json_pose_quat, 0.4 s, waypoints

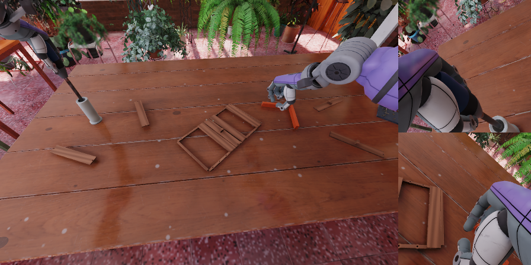R 572 -297 133, 0 0 -100, 98 21 0, 5, tips 17 33 107, 18 61 108, 7 44 74, -10 40 66. L 689 396 237, -3 -3 -100, -96 -28 4, 28, tips 15 -26 123, 21 -70 125, 4 -69 124, -12 -67 122. Base. Head -5 50. Camera 182 -6 480, 64 -5 -77, -8 -100 0
{"right": {"position": [0.572, -0.297, 0.133], "rotation": [0.001, 0.629, 0.778, 0.001], "gripper": 0.005, "thumb": [0.017, 0.033, 0.107], "index": [0.018, 0.061, 0.108], "middle": [0.007, 0.044, 0.074], "ring": [-0.010, 0.040, 0.066]}, "left": {"position": [0.689, 0.396, 0.237], "rotation": [0.020, 0.799, -0.601, -0.006], "gripper": 0.028, "thumb": [0.015, -0.026, 0.123], "index": [0.021, -0.070, 0.125], "middle": [0.004, -0.069, 0.124], "ring": [-0.012, -0.067, 0.122]}, "base": [0.000, 0.000, 0.000], "head": [-0.084, 0.873]}

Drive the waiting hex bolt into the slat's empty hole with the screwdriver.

{"right": {"position": [0.571, -0.297, 0.133]}, "left": {"position": [0.690, 0.397, 0.262], "rotation": [0.020, 0.799, -0.601, -0.007], "gripper": 0.014, "thumb": [0.019, -0.054, 0.113], "index": [0.020, -0.053, 0.120], "middle": [0.005, -0.063, 0.122]}, "head": [-0.086, 0.872]}
